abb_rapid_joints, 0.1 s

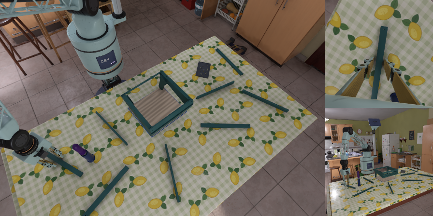R joints 48 58 107 0 15 -76, 529 -547 29, 0 0 -100, -47 88 0, 42. Torso joints 232. Base. Camera 1074 -203 1050, -41 29 -87, 57 82 0
MoveAbsJ [47.6,57.6,107.3,0.1,14.8,-75.7], vmax, fine, tool0;
g_MoveTo 42.1;
Set_torso [231.5];
Set_base [0.0,0.0,0.0];

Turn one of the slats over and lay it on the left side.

MoveAbsJ [47.6,57.5,107.3,0.1,14.9,-75.7], vmax, fine, tool0;
g_MoveTo 2.1;
